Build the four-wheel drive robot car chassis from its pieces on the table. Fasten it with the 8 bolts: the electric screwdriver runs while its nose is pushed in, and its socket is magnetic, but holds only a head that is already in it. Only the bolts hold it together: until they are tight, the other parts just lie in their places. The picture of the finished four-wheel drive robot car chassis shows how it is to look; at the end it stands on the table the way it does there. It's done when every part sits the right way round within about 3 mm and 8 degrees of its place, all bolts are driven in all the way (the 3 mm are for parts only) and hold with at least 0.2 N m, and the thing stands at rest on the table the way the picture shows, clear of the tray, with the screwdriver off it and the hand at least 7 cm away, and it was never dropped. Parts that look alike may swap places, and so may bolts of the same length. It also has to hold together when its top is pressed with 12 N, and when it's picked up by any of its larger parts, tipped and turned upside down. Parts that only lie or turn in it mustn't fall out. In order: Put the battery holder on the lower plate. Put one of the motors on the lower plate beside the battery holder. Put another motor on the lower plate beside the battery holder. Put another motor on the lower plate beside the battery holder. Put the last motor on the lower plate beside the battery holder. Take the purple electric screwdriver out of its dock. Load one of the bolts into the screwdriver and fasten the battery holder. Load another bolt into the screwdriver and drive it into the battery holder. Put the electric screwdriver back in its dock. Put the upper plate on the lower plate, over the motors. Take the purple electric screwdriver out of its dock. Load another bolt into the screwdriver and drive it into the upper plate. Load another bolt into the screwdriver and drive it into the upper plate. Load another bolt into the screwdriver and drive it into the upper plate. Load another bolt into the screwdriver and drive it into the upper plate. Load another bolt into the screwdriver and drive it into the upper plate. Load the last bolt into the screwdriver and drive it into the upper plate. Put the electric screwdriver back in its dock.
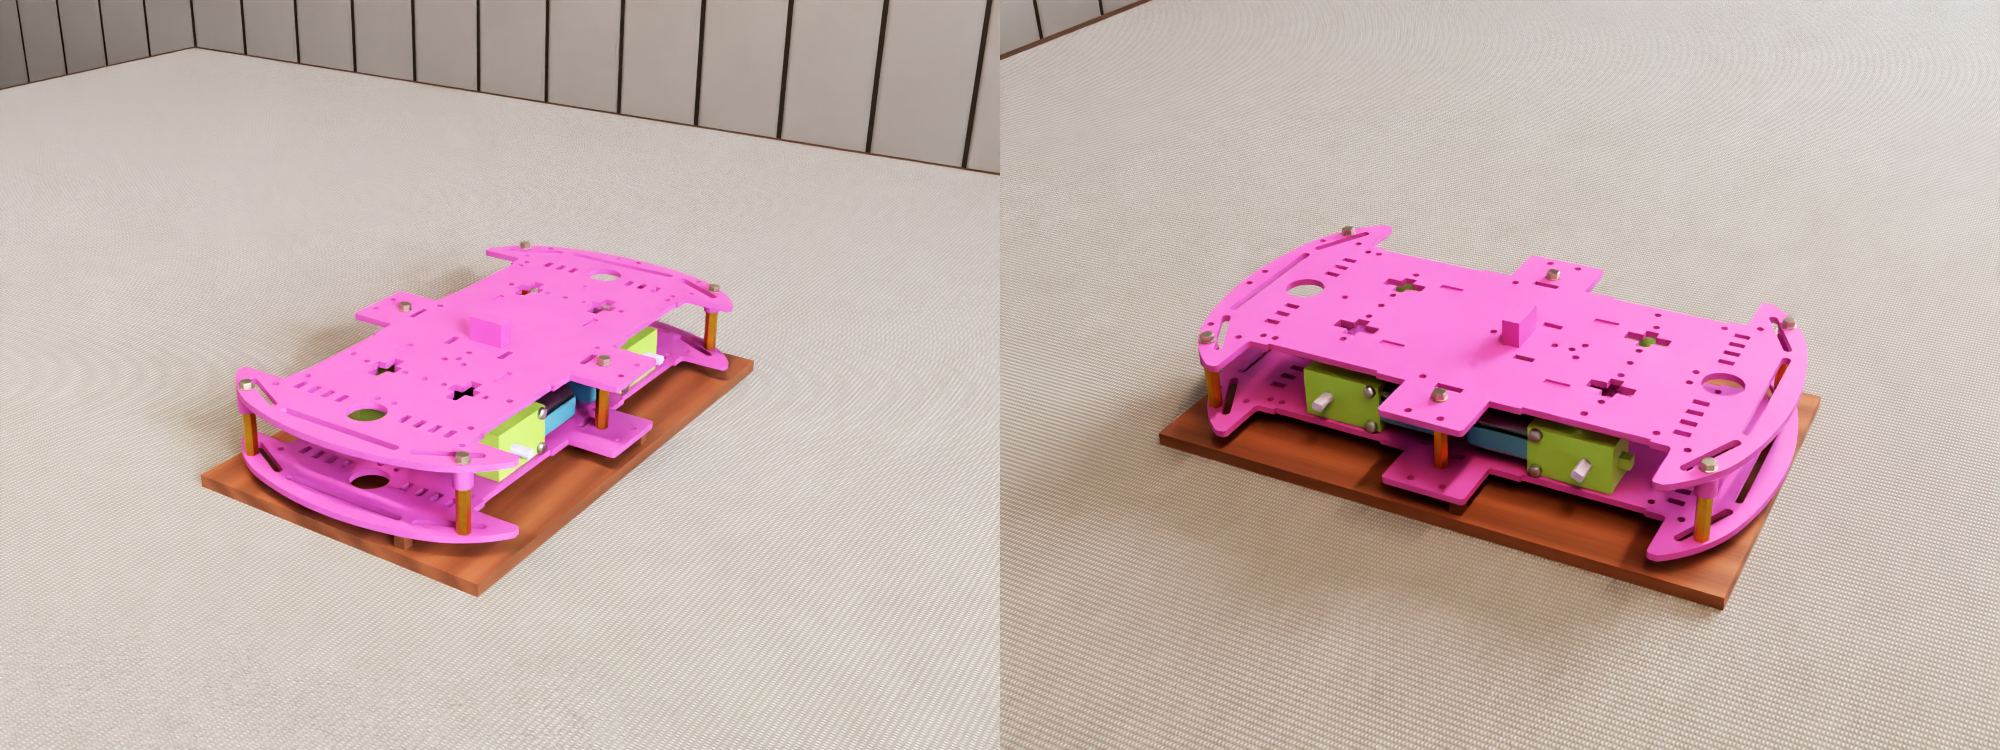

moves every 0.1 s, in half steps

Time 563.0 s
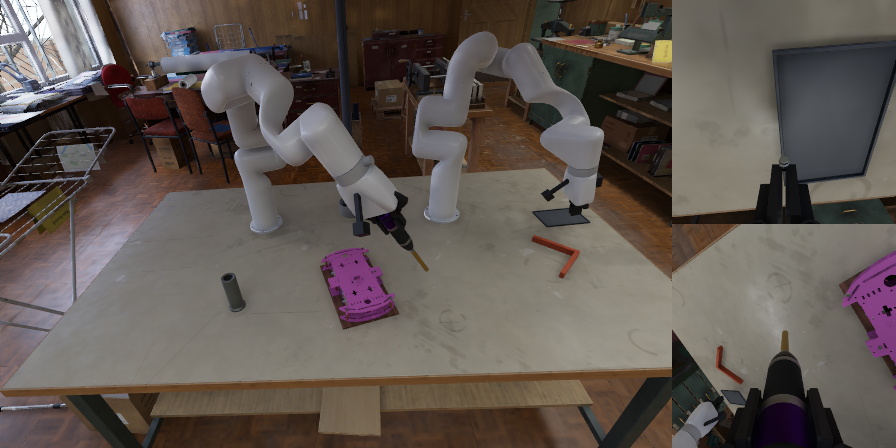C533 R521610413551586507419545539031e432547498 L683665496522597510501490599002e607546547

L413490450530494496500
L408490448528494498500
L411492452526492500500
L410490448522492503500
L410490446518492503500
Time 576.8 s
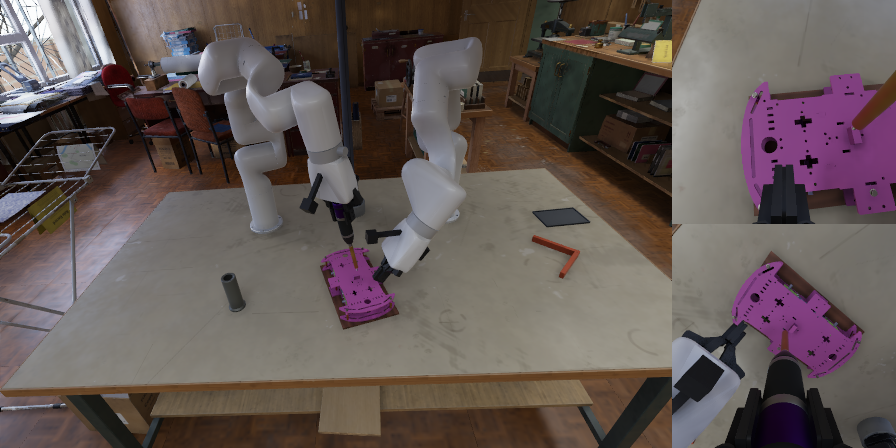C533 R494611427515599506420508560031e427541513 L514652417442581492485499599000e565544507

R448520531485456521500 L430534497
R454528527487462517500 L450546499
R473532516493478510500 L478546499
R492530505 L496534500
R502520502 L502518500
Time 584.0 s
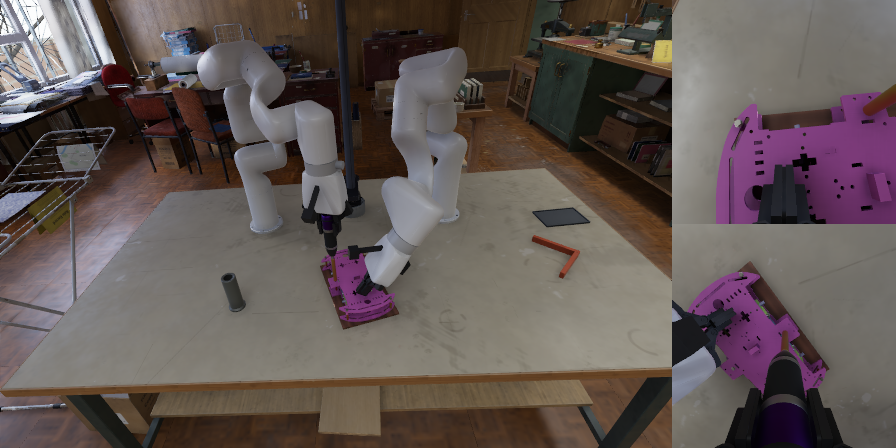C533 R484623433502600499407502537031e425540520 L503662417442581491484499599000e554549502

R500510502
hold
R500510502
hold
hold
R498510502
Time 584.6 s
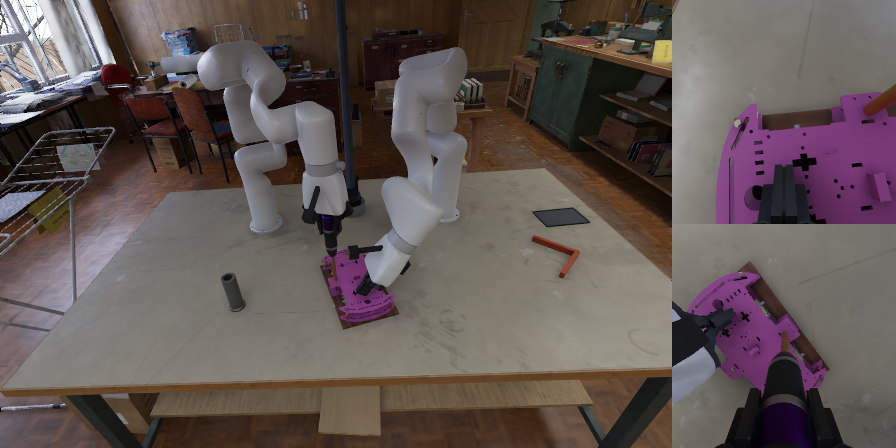C533 R484623433501600499407502537031e425540520 L503662417442581491484499599000e554549502

hold
hold
R500510500
hold
hold
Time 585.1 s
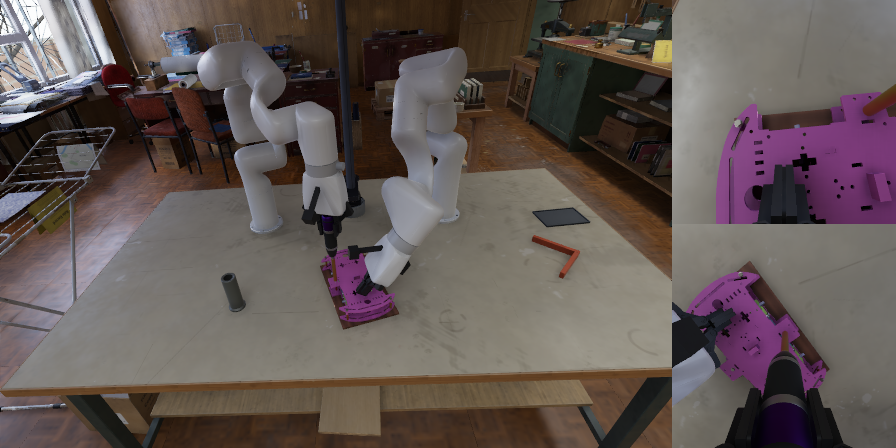C533 R484623433501600500407501537031e425540520 L503662417442581491484499599000e554549502

R498510502
R498510502500500500500
hold
hold
hold
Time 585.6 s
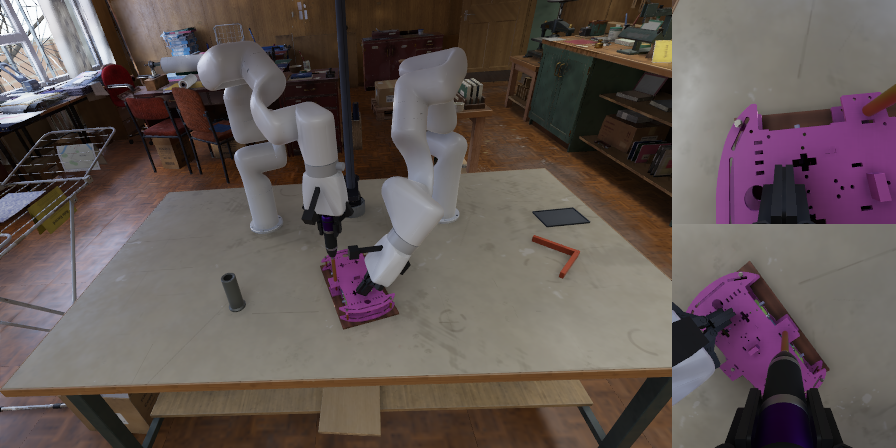C533 R484624433501600499407502537031e425540520 L503662417442581491484499599000e554549502

hold
R500510502
hold
R498510502
R498510502
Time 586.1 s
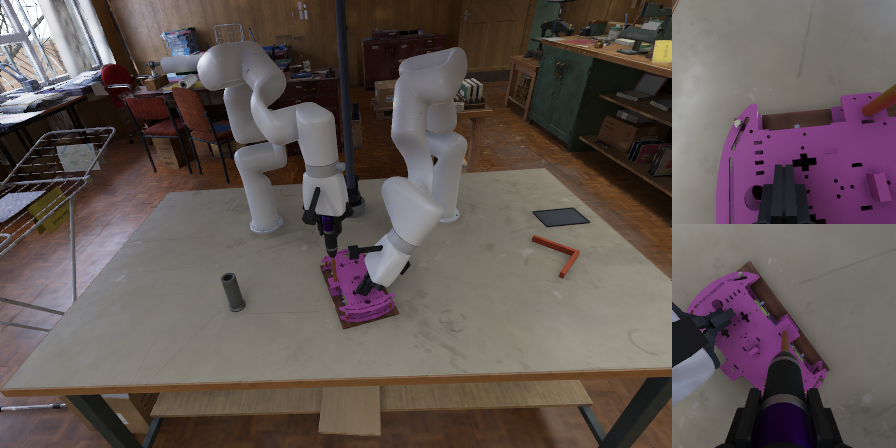C533 R485624433501600499407501537031e425540520 L503662417442581491484499599000e554549502

hold
hold
hold
R498510502
hold
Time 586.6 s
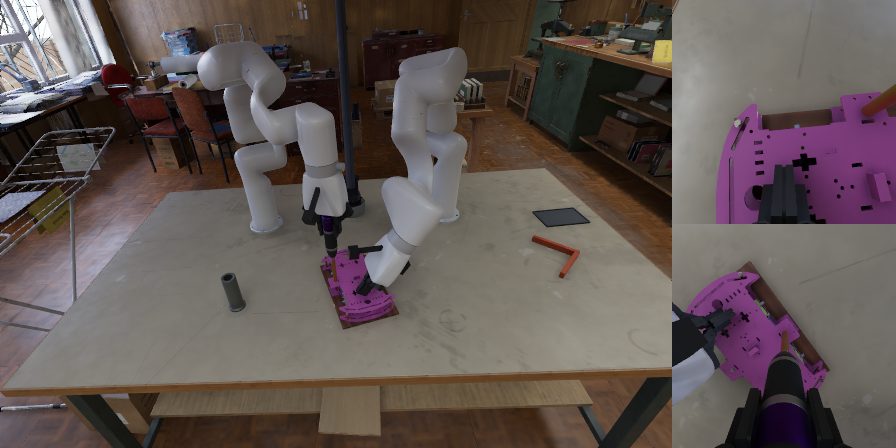C533 R484624433501600499407502537031e425540520 L503662417442581491484499599000e554549502

R500510502
hold
R500510502
R498510502
hold
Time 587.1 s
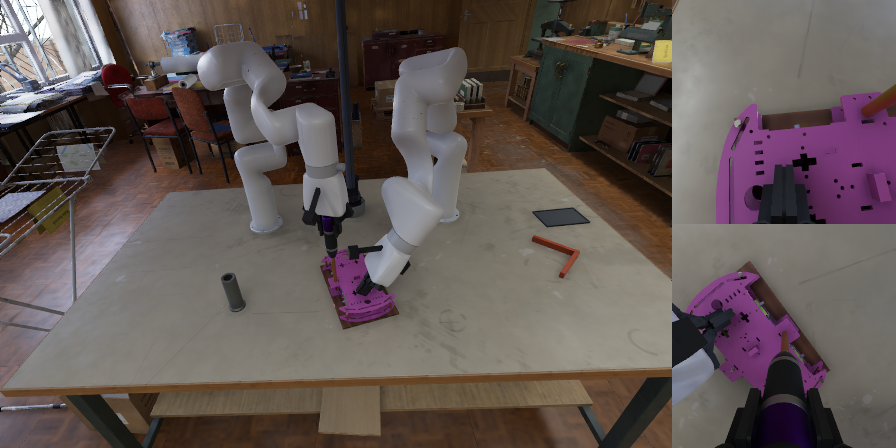C533 R485624433501600499407501537031e425540520 L503662417442581491484499599000e554549502

R498510502
hold
hold
hold
hold
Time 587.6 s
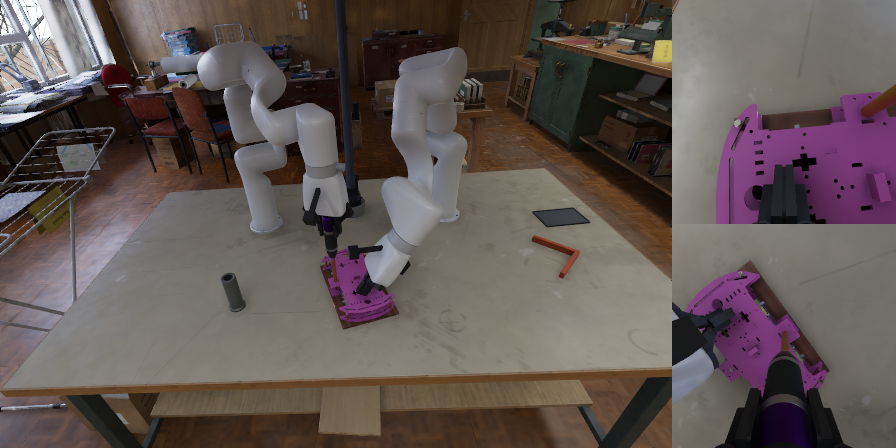C533 R484624433501600499407502536031e425540520 L503662417442581491484499599000e554549502

hold
hold
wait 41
L500502500
L498504500
L498506502
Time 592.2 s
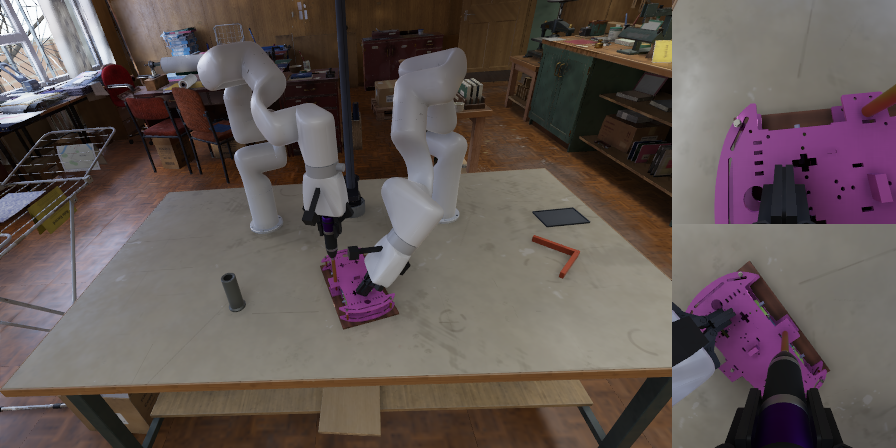C533 R484624433501600499407502537031e425540520 L503663417442581491484499599000e554549502

L498506502
R498506500
R500496500 L500504500
R500484500
R500472502
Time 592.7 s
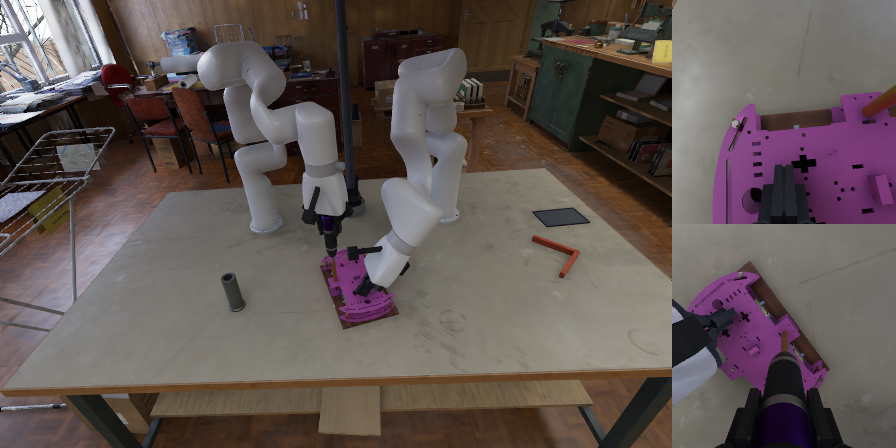C533 R484624433501600499407502537031e425540520 L503663417442581491484499599000e554549502

R494450500
R482434495
R457436493 L500496502
R427450491 L500476502
R405474492 L510450503500496500500
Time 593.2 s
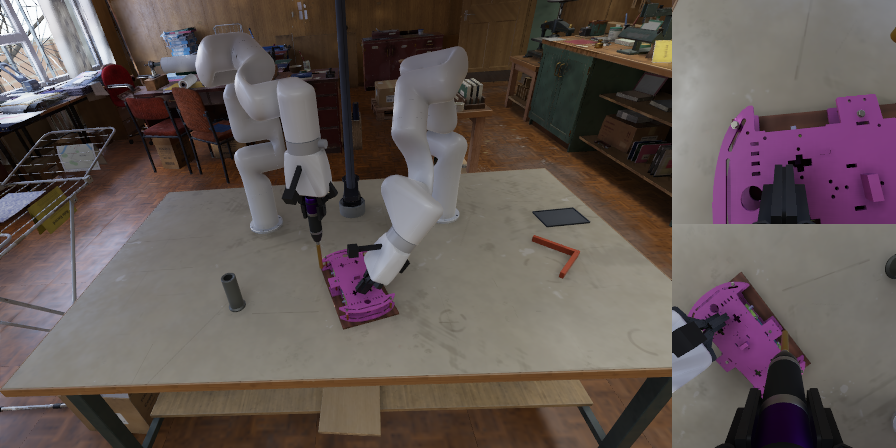C533 R476610432501600499407501536031e423539525 L503661418442581491484499599000e555548503

R391484491 L534432500500488498500
R391484493 L562440504504480494540
R389486491 L584456505504474494540
R391486489 L599472506503468492540
R395484491 L603478505503466492540
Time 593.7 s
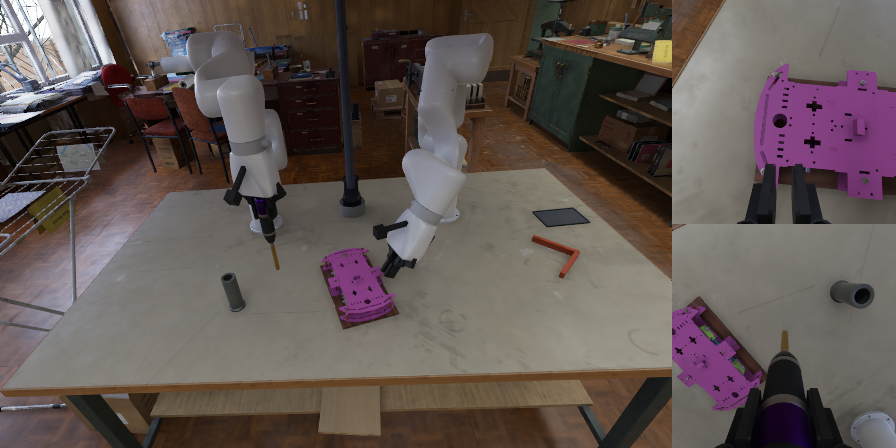C533 R444606429501600499407502537031e418539533 L522647419449584480462499593016e573541512

R395482493 L598474504503466492540
R393484493502500500500 L602476501505464492540
R397486493 L592476502505468492500
R395488493 L590478502503468492500
R417498493 L574482503504474494500
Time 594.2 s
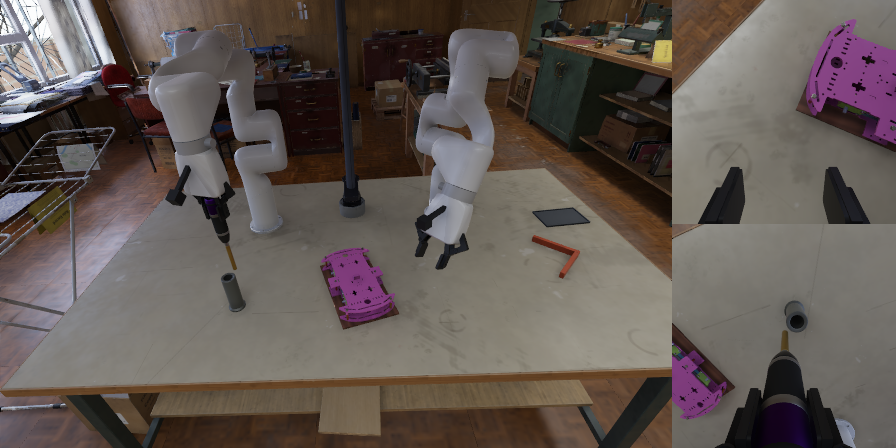C533 R417603428502600500407502537031e416539534 L547641419463588470436499577060e592539523

R452516497 L560488502504480494500
R484526501 L538494500502488496500
R498514500 L516498499
hold
R500498500
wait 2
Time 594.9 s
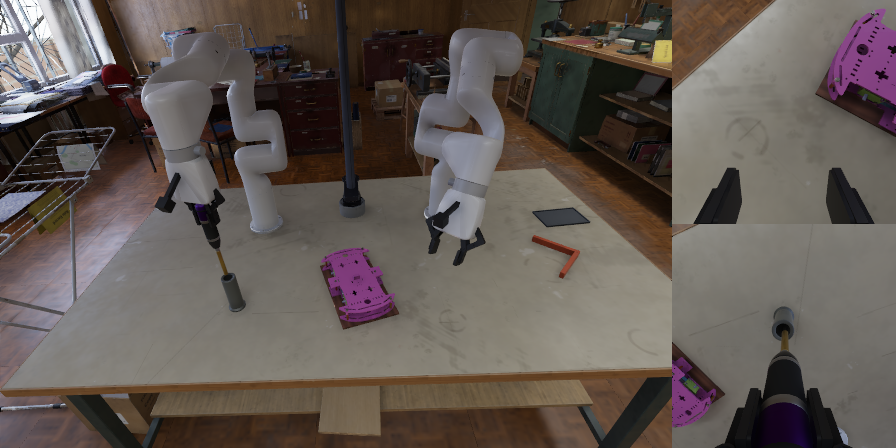C533 R413606428501600500407501537031e416539534 L554640419467589468431500572060e595540528

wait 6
R502502500
R504514500498500500500
R506530502
R506546502
R504556502
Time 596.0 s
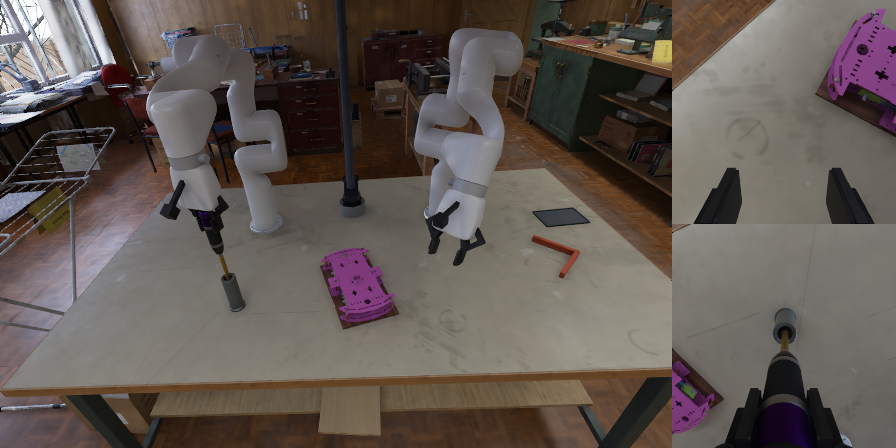C533 R413611428501600499407501537031e416539534 L554640419467589468431500572060e595540528

R500564502
R500562502
R500564500
R502556498
R500542500
